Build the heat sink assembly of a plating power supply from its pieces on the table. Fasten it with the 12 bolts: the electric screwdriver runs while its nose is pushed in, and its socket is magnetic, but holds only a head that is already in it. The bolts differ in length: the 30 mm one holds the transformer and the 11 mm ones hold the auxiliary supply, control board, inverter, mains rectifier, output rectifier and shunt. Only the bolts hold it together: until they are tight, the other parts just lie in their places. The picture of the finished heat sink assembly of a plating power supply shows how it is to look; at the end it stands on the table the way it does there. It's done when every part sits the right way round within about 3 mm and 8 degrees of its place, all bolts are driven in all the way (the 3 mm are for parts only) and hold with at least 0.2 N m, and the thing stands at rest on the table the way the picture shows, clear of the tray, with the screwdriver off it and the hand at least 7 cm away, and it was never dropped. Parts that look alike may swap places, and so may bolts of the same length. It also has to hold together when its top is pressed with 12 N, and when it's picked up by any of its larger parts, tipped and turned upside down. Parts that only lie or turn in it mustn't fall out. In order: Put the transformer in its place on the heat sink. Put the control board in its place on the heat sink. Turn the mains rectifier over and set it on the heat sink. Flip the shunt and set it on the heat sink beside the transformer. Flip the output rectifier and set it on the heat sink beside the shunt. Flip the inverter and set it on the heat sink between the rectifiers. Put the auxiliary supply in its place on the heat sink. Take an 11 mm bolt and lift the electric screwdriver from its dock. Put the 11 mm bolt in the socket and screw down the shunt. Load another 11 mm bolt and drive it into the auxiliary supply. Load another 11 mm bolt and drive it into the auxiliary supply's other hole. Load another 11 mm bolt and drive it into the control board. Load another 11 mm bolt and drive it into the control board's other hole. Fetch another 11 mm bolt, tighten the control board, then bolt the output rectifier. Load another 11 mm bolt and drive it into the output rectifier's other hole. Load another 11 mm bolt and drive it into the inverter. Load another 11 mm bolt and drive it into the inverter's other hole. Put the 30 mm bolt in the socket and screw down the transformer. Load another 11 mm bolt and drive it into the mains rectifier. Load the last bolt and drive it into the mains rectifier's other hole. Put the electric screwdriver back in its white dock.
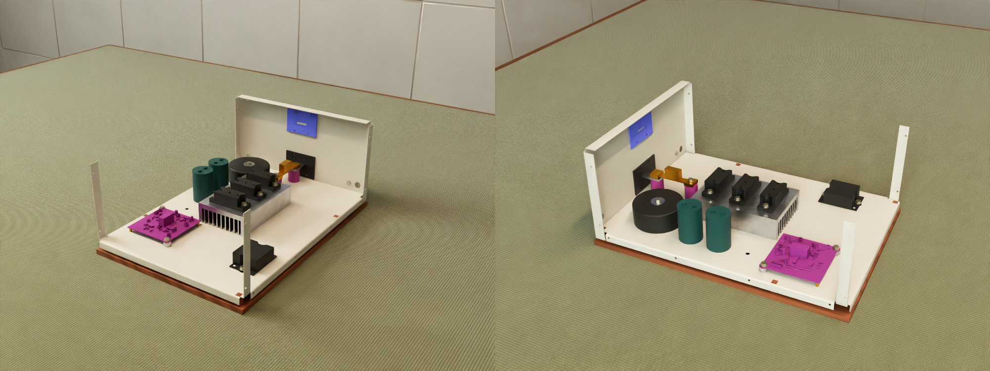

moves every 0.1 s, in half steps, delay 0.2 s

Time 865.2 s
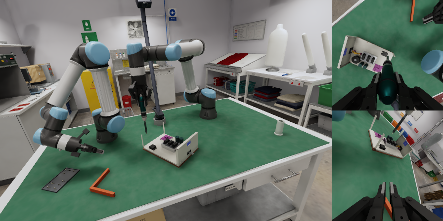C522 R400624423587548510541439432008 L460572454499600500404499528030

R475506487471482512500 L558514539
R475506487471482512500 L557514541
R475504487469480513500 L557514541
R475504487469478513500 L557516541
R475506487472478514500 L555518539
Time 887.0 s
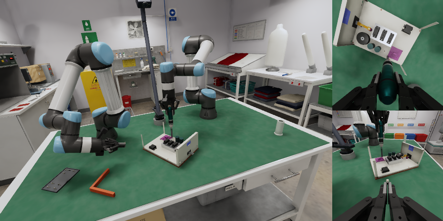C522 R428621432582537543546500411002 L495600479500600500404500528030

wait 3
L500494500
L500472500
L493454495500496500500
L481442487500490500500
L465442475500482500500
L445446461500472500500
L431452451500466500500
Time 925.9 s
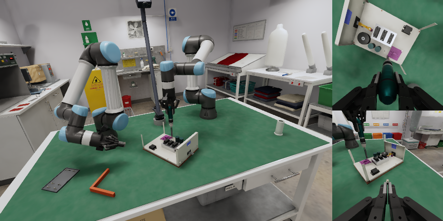C522 R427621433592538511512500401002 L495598479500600500404500527030

L500508500
L500508500
L500508500
L500508500
L500508500
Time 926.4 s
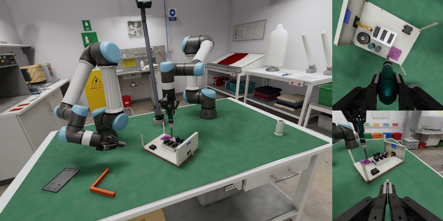C522 R427621433592538511512500401002 L495599479500600500404500527030

hold
L500506500
hold
hold
L500506500
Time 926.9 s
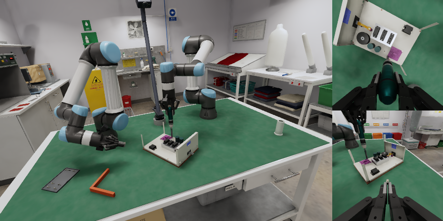C522 R427621433592538511512500401002 L495600479500600500404500527030

L500508500
hold
hold
hold
L501508502
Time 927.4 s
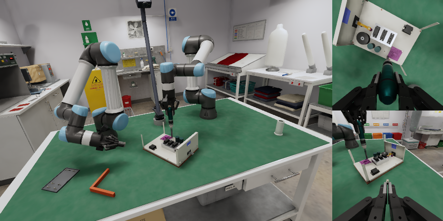C522 R427621433592538511512500401002 L495600479500600500404500527030

hold
hold
hold
L500508500
hold
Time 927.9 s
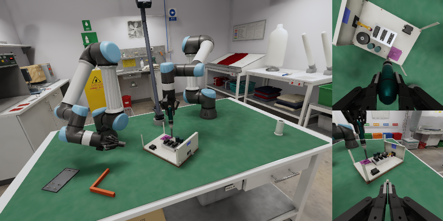C522 R427621433592538511512500401002 L495600479499600500404500527030

hold
L500508500
hold
hold
hold
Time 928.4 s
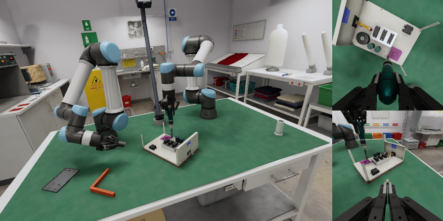C522 R427621433592538511512500401002 L495601479500600500404500527030

hold
hold
hold
hold
hold
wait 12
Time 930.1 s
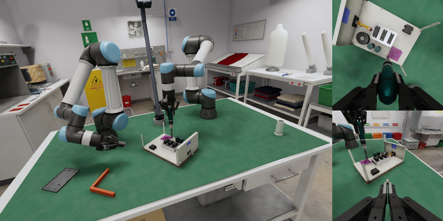C522 R427621433592538511512500401002 L495601479500600500404500527030

hold
hold
hold
hold
hold
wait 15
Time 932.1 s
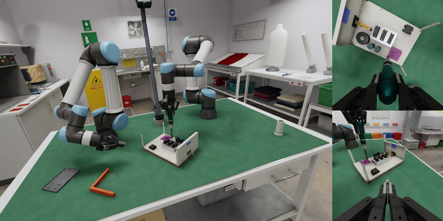C522 R427621433592538511512500401002 L495601479500600500404500527030

hold
hold
hold
hold
hold
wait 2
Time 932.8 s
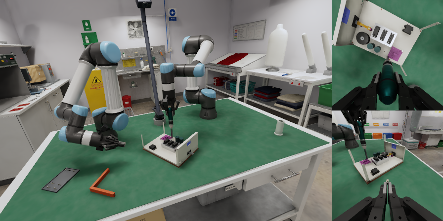C522 R427621433592538511512500401002 L495601479500600500404500527030

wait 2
L500490500
L500468500
L490452495498496501500
L477442486500490500500
L458442470502478499500
L438446456500468500500
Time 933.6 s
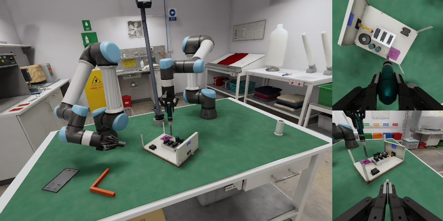C522 R427621433592538511512500401002 L494593478499600499403499525030

L428452448500464500500
L427460447501464502500
L427466447500462503500
L427468450498462501500
L427468450498464501500
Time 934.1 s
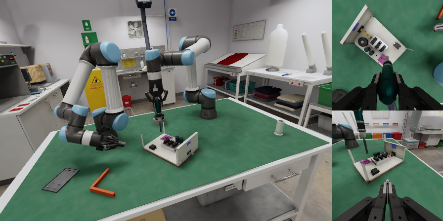C522 R427621433592538511512500401002 L476580465500600500400500494030

L427468450500464500500
L428468448500464500500
L428470448500464503500
L427470450500462503500
L428470448500462500500
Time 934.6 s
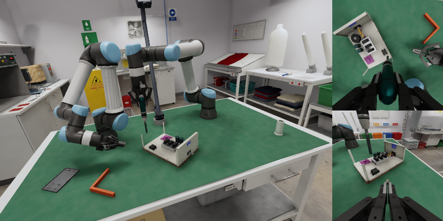C522 R427621433592538511512500401002 L456572451501600500409501460030

L427472447500464500500
L428476448498464501500
L438488456498468501500
L450502464500474500500
L466516476501484502500
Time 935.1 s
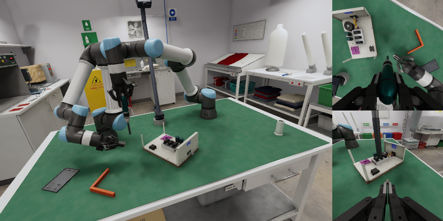C522 R427621433592538511512500401002 L436565438501600499428500430030

L484524490
L495522497498498501500
L500516500
L503506500
L500500500
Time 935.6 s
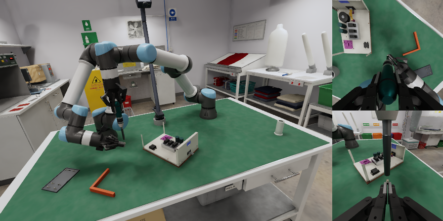C522 R427621433592538511512500401002 L430570433501600500436500423030

hold
hold
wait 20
L502504499
L502510499
L502512499
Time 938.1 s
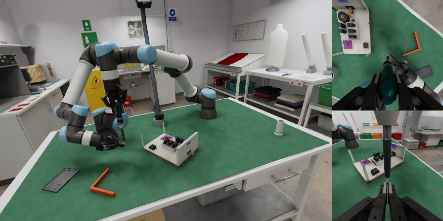C522 R427621433592538511512500401002 L430570433500600499436500423030

L501510502
L500506503
L498502501
hold
L502502499
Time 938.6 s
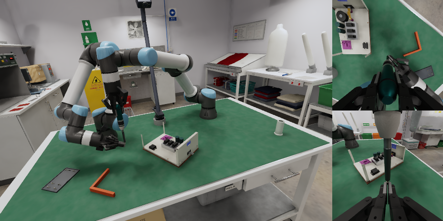C522 R427621433592538511512500401002 L431573433500600499436500423030

hold
L500500500
hold
hold
L500500500
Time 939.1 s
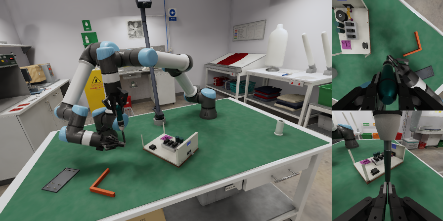C522 R427621433592538511512500401002 L431574433500600499436500423030

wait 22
L500498500
L500496500500504500500
L500498500500516500500
L500500500500526500500
L500500500500528500500
L500500500500528500500
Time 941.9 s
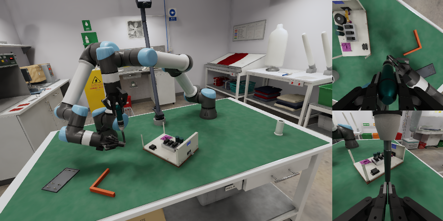C522 R427621433592538511512500401002 L431574433500600499430500429030

L500500500500528500500
L500498500500524500500
hold
L500496500500508500500
L500498500500516500500
